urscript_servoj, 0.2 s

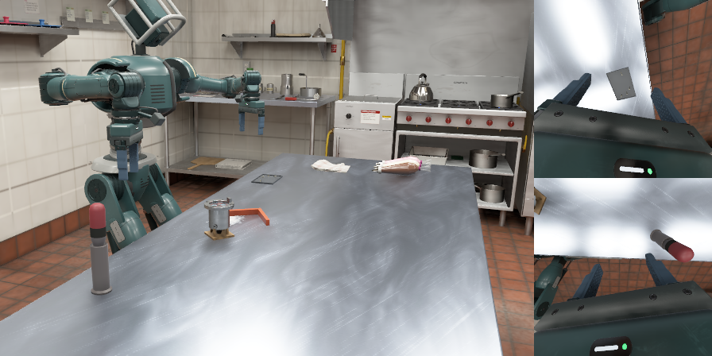R joints 116 85 -112 69 -89 95 148, 375 -636 258, 0 0 -100, 27 -96 0, 76. L joints 64 69 -58 127 -93 101 -64, 354 285 232, 0 -1 -100, -87 49 0, 106. Torso joints 412. Base. Camera 1100 -1730 553, -31 92 -24, 95 32 1
servoj([2.0224, 1.4796, -1.9466, 1.2109, -1.5563, 1.6537, 2.5895]) # right
rq_move(79) # right
servoj([1.1150, 1.2107, -1.0078, 2.2157, -1.6184, 1.7704, -1.1194]) # left
rq_move(10) # left
set_torso([0.412])
set_base([0.000, 0.000, 0.0000])

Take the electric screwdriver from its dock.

servoj([2.0241, 1.4814, -1.9455, 1.2151, -1.5582, 1.6554, 2.5919]) # right
servoj([1.1142, 1.2134, -1.0073, 2.2167, -1.6178, 1.7684, -1.1209]) # left
set_base([0.002, -0.034, -0.0007])
